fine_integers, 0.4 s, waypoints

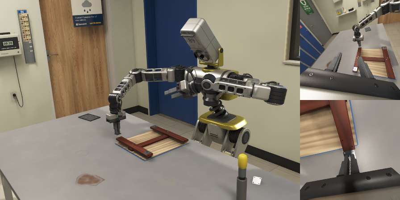R 474 -363 824, 0 -1 -100, 100 -7 0, 6. L 421 49 1115, 31 -87 -37, -87 -10 -49, 50. Base. Camera 1451 1092 1529, -62 -73 -29, -75 66 -5
47444,-36271,82427,22926,21420,-57,568,42077,4910,111509,14646,-18169,14897,4992,0,0,0

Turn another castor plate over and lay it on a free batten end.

47650,-34464,82198,22927,21423,-68,0,42073,4912,111503,14625,-18154,14913,4992,-5,1,2
